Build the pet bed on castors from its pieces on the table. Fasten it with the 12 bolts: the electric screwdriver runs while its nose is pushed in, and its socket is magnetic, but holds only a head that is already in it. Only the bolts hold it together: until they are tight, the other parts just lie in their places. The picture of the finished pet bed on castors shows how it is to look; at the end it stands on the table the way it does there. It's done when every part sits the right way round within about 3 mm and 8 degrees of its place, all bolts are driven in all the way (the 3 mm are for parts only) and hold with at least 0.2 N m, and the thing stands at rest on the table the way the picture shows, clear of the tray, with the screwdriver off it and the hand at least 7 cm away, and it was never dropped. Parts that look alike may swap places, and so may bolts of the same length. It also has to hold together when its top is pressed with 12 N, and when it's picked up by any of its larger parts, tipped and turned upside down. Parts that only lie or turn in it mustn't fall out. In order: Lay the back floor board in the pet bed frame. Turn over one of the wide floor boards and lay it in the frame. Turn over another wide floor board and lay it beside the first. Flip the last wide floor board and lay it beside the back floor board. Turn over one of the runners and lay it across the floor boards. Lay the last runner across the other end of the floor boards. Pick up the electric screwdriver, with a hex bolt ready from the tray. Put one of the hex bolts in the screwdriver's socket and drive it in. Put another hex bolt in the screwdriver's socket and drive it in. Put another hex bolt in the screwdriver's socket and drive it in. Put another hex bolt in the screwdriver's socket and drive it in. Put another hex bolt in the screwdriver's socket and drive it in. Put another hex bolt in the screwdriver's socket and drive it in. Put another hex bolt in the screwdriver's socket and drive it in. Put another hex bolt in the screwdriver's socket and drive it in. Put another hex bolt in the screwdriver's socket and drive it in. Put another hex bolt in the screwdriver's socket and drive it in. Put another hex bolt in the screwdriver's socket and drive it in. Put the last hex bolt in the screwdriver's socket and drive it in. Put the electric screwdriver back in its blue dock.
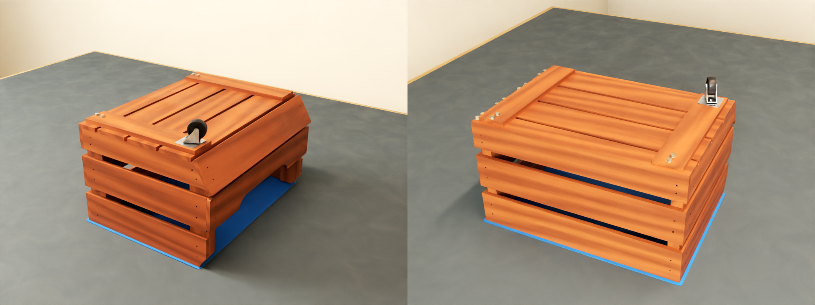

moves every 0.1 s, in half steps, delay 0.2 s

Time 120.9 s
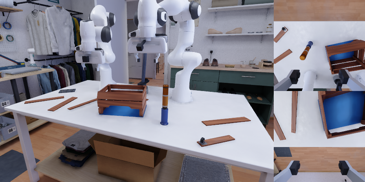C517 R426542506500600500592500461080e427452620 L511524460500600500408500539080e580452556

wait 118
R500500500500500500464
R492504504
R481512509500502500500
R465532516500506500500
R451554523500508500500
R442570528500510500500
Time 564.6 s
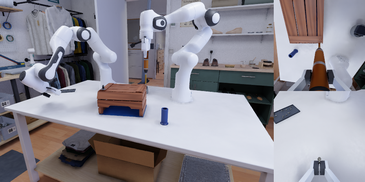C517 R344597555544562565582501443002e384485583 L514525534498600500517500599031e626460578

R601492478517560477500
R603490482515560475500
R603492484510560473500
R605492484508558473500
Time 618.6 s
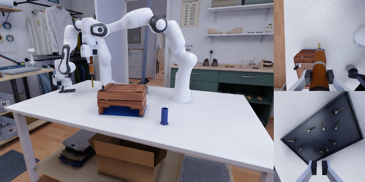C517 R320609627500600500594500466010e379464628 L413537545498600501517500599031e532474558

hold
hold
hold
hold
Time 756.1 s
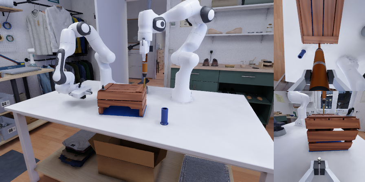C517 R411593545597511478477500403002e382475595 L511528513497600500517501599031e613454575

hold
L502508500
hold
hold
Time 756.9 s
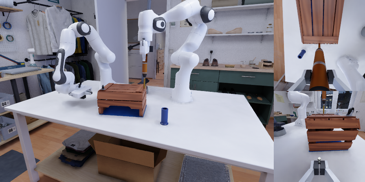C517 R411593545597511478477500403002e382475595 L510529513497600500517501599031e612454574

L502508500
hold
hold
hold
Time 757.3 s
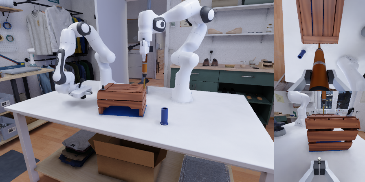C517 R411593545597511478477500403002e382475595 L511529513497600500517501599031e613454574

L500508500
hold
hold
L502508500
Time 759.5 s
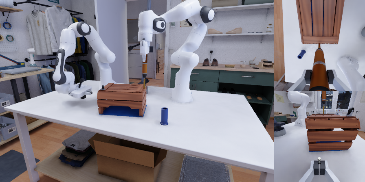C517 R411593545597511478477500403002e382475595 L511529513497600500517501599031e613454575

hold
hold
hold
hold
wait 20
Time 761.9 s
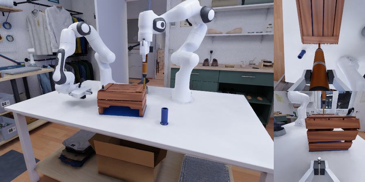C517 R411593545597511478477500403002e382475595 L511529513497600500517501599031e613454575

hold
hold
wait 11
L500500500
L500490500
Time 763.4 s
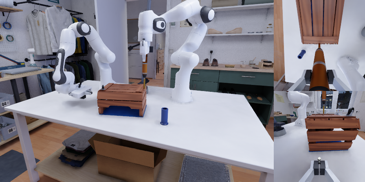C517 R411593545597511478477500403002e382475595 L511529513497600500517501599031e613454575

L498478500
L494462500
L472446500
L446442501
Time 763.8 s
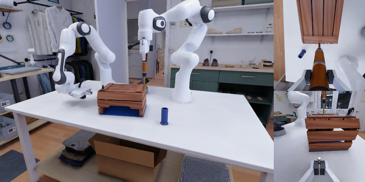C517 R411593545597511478477500403002e382475595 L510525513497600499517501599031e613454575

L422448507
L413456513
L409468524
L410474535
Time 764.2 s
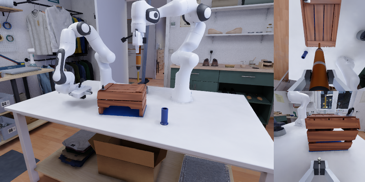C517 R411593545597512478477500403002e382475595 L496514514498600500517501599031e602452571

L411482547
L415488553
L417494555
L417500555
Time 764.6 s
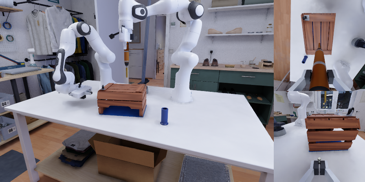C517 R411593545597512478477500403002e382475595 L477510523498600499517501599031e589450567

L413504553
L411508551
L411512547
L410516541
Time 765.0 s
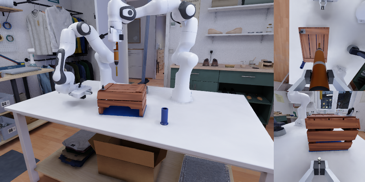C517 R411593545597512478477500403002e382475595 L458511534498600499517501599031e575452564

L408520532
L407524528
L407530522
L407534518
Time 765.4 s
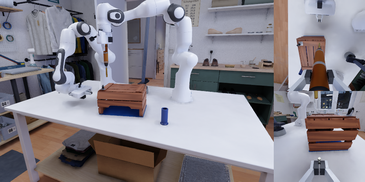C517 R411593545597512478477500403002e382475595 L439515542498600499517501599031e558457561

L411544511
L416552509e422552497
L430564504
L446572503500500502500
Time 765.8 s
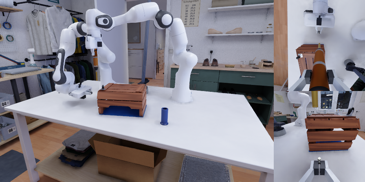C517 R411593545597512478477500403002e382475595 L420524545498600500517501599031e540467558

L466564500
L484546501
L496520500
hold
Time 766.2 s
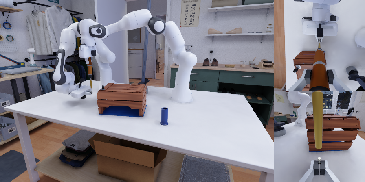C517 R411593545597512478477500403002e382475595 L411538545497600500517501599031e532475558

hold
hold
hold
hold
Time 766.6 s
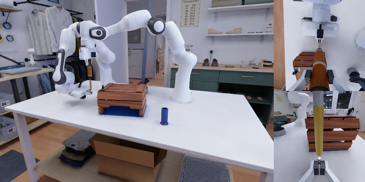C517 R411593545597511478477500403002e382475595 L411539545497600500517501599031e532474558

L500498500
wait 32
L500502500
L500508500
L502512500
L502510500
L500506500
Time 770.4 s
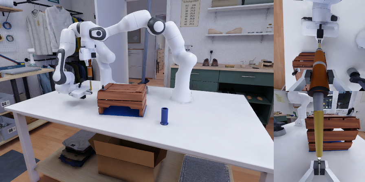C517 R411593545597511478477500403002e382475595 L412541545497600500517501599031e532475558

L500506500
L500510500
L500512500
R500498500498500496500 L502514498
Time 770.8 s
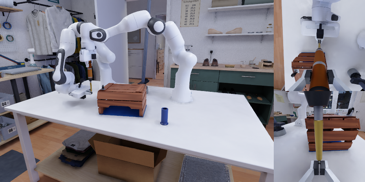C517 R411593545597512478477500403002e382475595 L412542545497600500517501599031e532475557

R502496500498500492500 L504518498
R502496500497500488500
R500494500497500488500 L502510500
R500496500 L502508500
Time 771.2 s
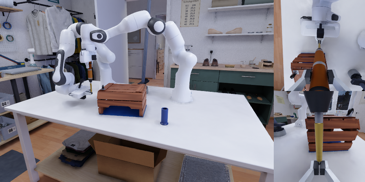C517 R412593545597507478478500403003e380477595 L412544545497600500517501599031e532474557

L504508500
L502504500
L500500500
L498500500
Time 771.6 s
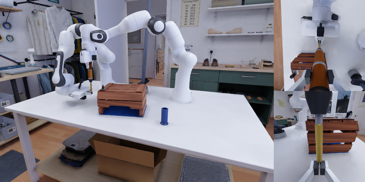C517 R412593545597504477477500403002e379478594 L412544545497600500517501599031e532474557

L498500500
hold
hold
hold
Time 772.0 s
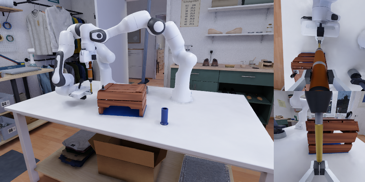C517 R412592545597504477477500403002e379478594 L412543545497600500517501599031e532475557

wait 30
R500500500500500498516
hold
R500500500500500500500
hold
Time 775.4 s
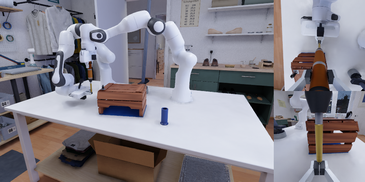C517 R412593545597503477477500403002e379479594 L412543545497600500517501599031e532475557

hold
hold
hold
hold
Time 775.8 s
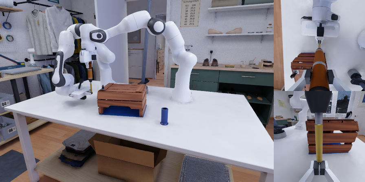C517 R412593545597504477477500403016e379478594 L412544546497600500517500599031e531475557

L500492502
L500482500
R496500500 L502470500
R486498503 L508460498
